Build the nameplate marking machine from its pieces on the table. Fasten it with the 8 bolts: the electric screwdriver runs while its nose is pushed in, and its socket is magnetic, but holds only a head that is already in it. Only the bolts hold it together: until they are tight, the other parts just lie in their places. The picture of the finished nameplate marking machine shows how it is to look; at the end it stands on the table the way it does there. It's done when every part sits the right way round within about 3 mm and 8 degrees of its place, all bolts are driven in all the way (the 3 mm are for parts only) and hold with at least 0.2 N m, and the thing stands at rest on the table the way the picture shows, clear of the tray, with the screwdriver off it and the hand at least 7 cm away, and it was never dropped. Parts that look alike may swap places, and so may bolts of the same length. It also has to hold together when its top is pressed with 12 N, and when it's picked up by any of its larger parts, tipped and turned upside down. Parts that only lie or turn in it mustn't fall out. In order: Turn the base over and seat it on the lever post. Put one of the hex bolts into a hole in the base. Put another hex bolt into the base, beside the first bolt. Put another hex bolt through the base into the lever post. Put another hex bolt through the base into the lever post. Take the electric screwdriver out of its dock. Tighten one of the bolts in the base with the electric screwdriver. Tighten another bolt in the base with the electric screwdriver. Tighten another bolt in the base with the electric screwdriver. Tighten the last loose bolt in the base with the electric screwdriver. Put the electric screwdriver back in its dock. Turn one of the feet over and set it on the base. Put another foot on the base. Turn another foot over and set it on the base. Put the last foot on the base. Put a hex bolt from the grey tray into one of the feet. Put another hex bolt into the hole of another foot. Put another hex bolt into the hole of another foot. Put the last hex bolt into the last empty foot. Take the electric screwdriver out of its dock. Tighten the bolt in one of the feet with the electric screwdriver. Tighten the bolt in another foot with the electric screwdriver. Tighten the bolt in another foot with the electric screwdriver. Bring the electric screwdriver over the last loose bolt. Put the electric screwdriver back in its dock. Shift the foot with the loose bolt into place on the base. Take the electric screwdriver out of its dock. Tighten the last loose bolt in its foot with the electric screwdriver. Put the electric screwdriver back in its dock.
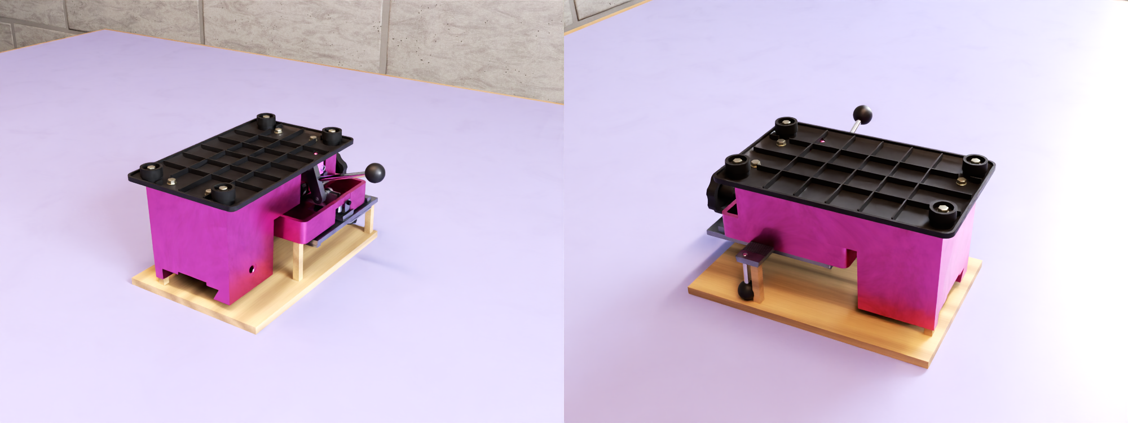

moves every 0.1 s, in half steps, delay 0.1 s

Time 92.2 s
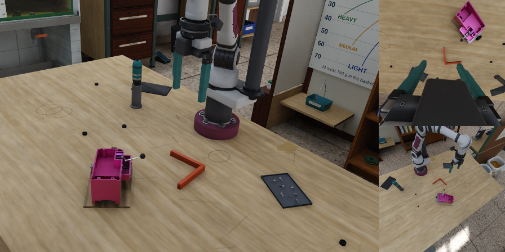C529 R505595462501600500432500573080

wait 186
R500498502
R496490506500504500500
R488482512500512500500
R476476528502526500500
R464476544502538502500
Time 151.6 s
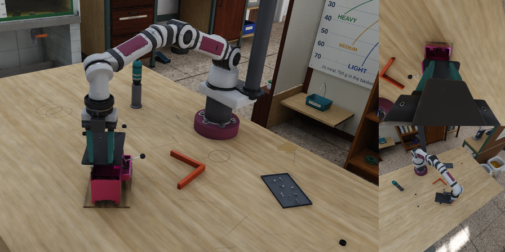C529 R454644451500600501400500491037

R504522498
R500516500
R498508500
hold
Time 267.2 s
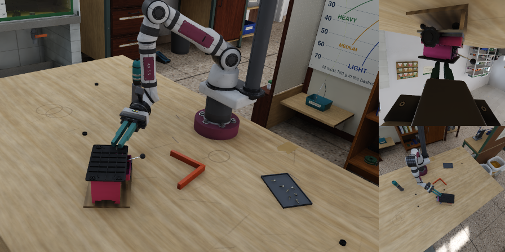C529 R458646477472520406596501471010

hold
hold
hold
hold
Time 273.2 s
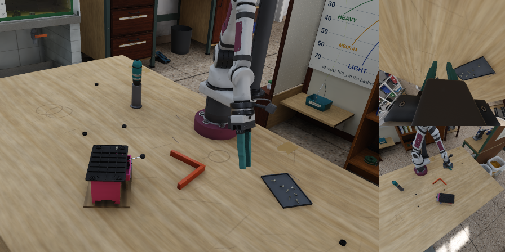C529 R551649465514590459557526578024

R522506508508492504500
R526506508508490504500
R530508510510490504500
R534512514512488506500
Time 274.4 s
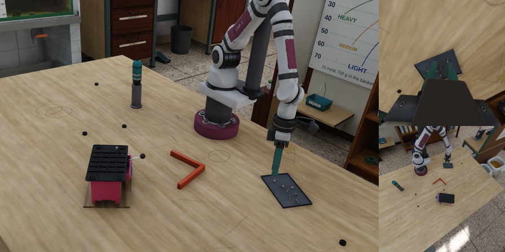C529 R577663480501600495521505598024

R512524510506494500500
R506518504
R504512502
R502504500500500500500
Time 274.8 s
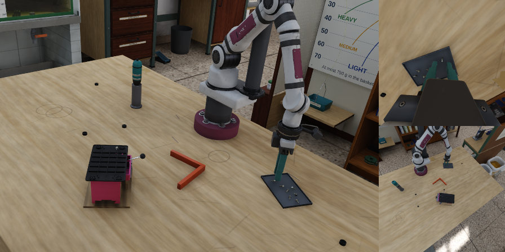C529 R580668483500600500516500599024

hold
hold
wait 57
R500502500500500500486
R500504500
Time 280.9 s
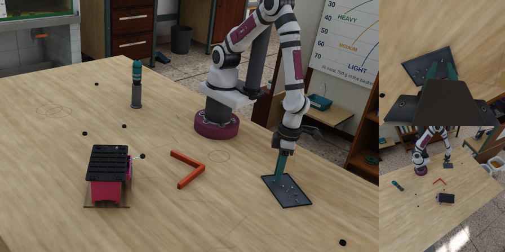C529 R581669483500600500516500599024

R500508500500498500500
R502508500
R502508500
R500508500
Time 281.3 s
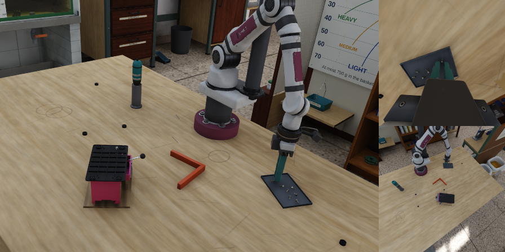C529 R581670483500600500515500599010

R498508500
R500508500
R500506500
R500506500
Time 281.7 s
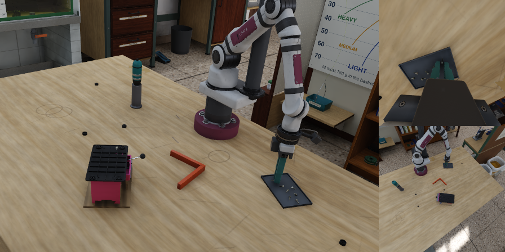C529 R581672483500600500515500599010

R500504500
R502504500
R502504500500500500490
hold
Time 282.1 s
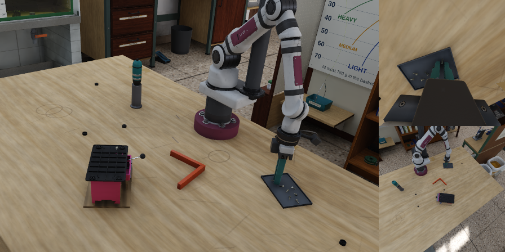C529 R581673483500600500515500599010

R500502498
hold
hold
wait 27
R500496500
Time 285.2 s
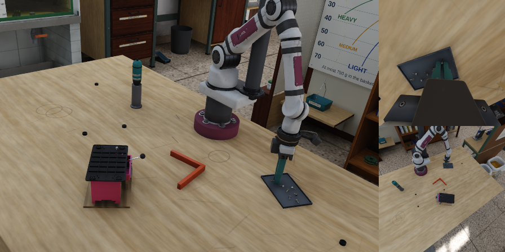C529 R581673483500600500515500599006

R498486500
R490468500500502498500
R470448498496504492500
R448438497492506488500
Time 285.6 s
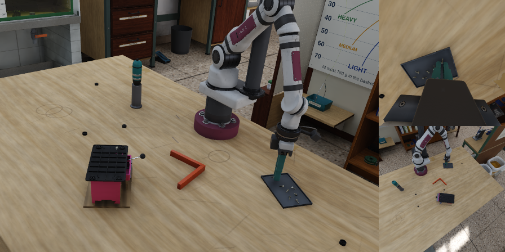C529 R579668482502600499516501599006

R430444499490510484500
R424454499490512482500
R426466497490510484500
R432474495492508486500
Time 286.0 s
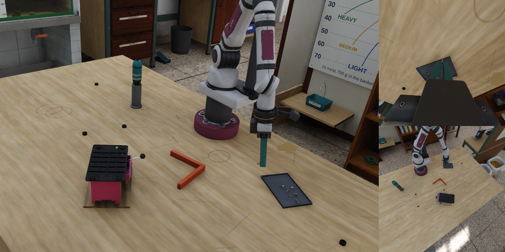C529 R565657482515598490524506597006

R438478495492508488500
R438482495490510486500
R436484495490510486500
R430484495490510484500
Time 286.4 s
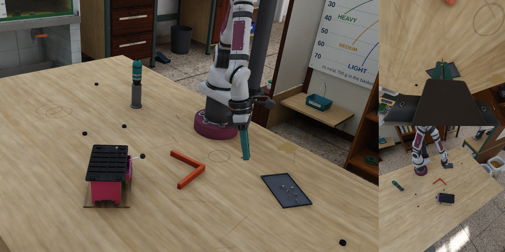C529 R552652481526595482531509595006

R422482495490510482500
R412480497488512480500
R402480497486514478500
R396482495484516476500
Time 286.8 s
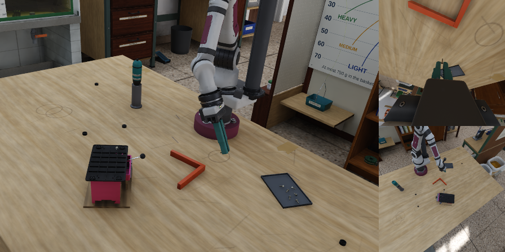C529 R535647481538588472539512591006

R390482493484516474500
R390484493484516474500
R392484495484516474500
R394484495484516474500
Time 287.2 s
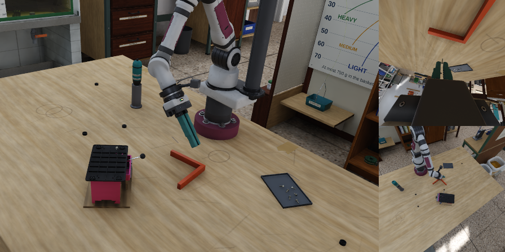C529 R513643480550575457552514584006

R392484493484516472500
R390484493482516472500
R390488493482516472500
R390492493482518472500
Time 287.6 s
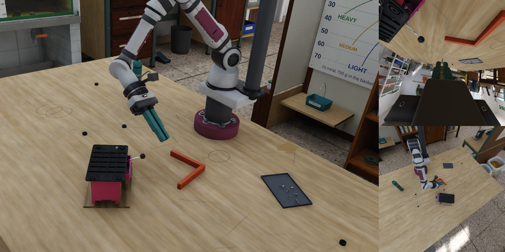C529 R490639479559558443563511577006

R388494495482518472500
R390498497482518472500
R394502495482518472500
R404508493484516474500
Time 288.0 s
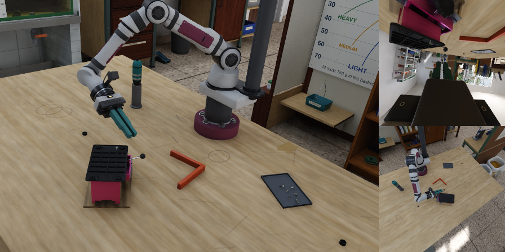C529 R467638478562537430573506568006

R420516493486514480500
R442522493490512486500
R466526496494510490500
R484524496
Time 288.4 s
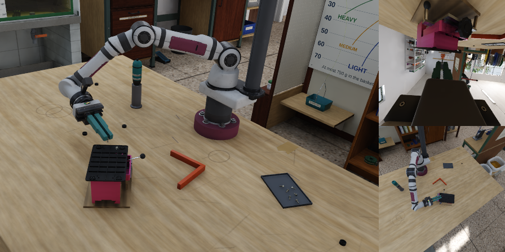C529 R452641477560522423579501562006

R492518498
R496512498
hold
hold
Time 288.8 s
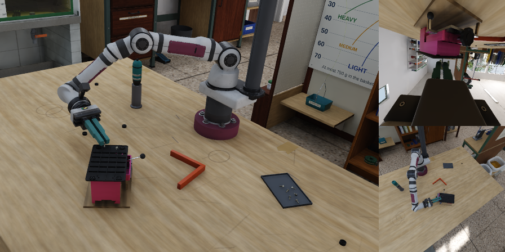C529 R450645476559521422580500560006

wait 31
R500502500
R500504500
R500504500
R500504500
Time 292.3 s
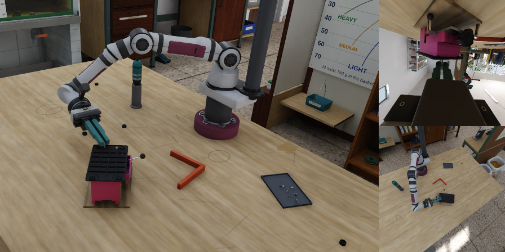C529 R450645476559521422580500560006

hold
R498502500
R498502500
hold
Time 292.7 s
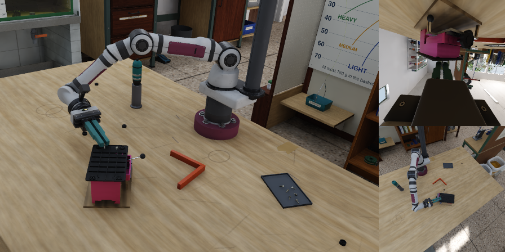C529 R450646476559521422580500560006

R500502500
R500504500
hold
R500502502
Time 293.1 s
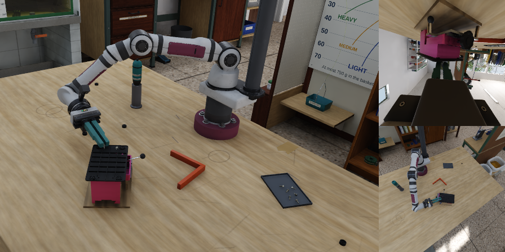C529 R450646476559521422580500560006

R500502502
hold
hold
hold
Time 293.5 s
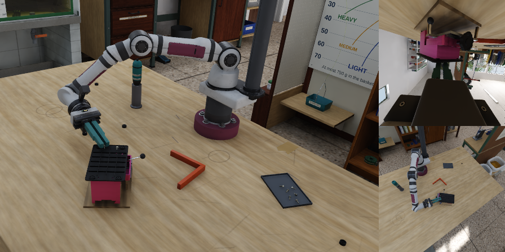C529 R450647477559521422580500560006

hold
hold
hold
R500500500500500500514
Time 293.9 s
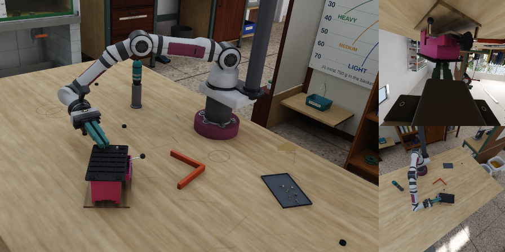C529 R450647477559521422580500560006

R500500500500500500504
hold
hold
hold
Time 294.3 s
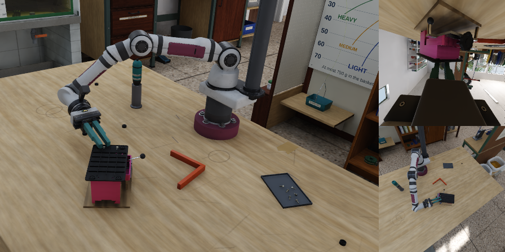C529 R450647477559521422580500560010

hold
hold
hold
hold
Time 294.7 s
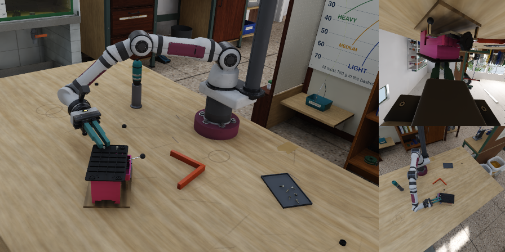C529 R450647477559521422580500560010

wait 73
R500496500
R500484500
R510474500500494502500
R534470500504482512500
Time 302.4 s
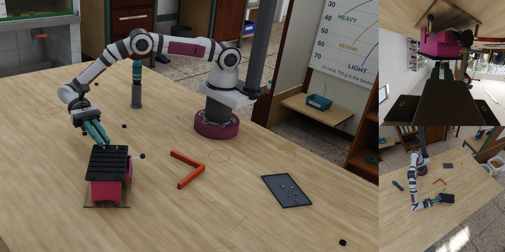C529 R450644477559521422580500560010

R560472501506468522500
R580480499508458528500
R588488501506452530500
R590496501504448530500
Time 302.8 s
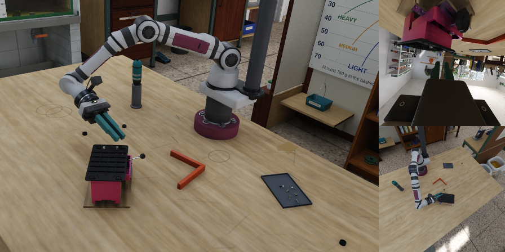C529 R464640476570535438563509577010

R590500503504448530514
R588500503502448530500
R586500503498446530500
R584504503496446528500
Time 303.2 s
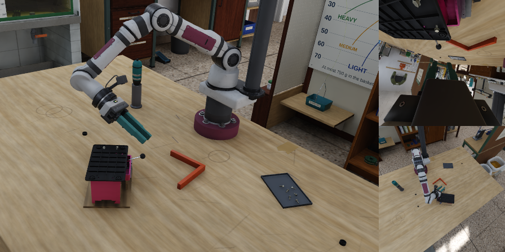C529 R482639476578553466528519594024

R584506501494446528500
R584506501494446526500
R584508501492446526500
R580510501490446524500
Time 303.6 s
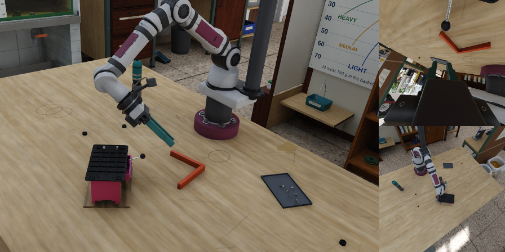C529 R500641476573568493487524596024

R578510501488446522500
R576510503488446522500
R578510501486446520500
R580512501486444518500
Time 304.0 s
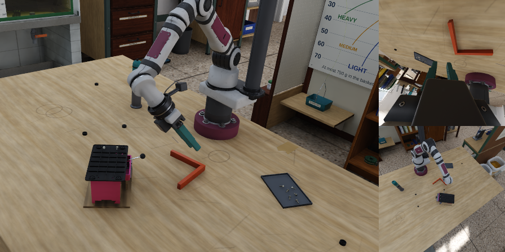C529 R517643477559579513447526581024

R580512501486444518500
R578514501484446516500
R578514501482446514500
R578516501482446512500
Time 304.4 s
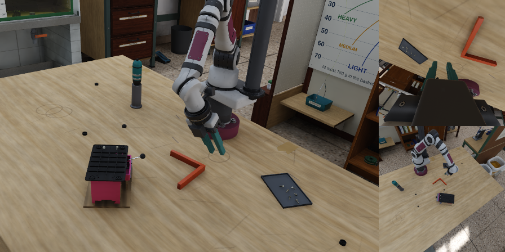C529 R533646477541588524417525550024

R576516501482446512500
R578516499482444510500
R580514499482444508500
R580516501482446508500
